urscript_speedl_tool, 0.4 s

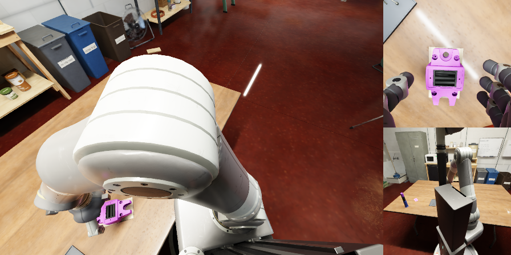R -347 671 81, -13 99 -3, -26 0 96, 111, tips 0 -68 176, 30 66 178, 0 66 178, -30 66 178. Base. Camera 777, 0 82 57, 100 0 0

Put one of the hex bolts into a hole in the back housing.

speedl(in_tool([0.009, -0.003, -0.055, 0.00, 0.00, 0.00]), a=5)
rq_move(69)
set_thumb([0.000, 0.000, 0.000])
set_index([0.000, 0.000, 0.000])
set_middle([0.000, 0.000, 0.000])
set_ring([0.000, 0.000, 0.000])
set_base([0.000, 0.000, 0.000])
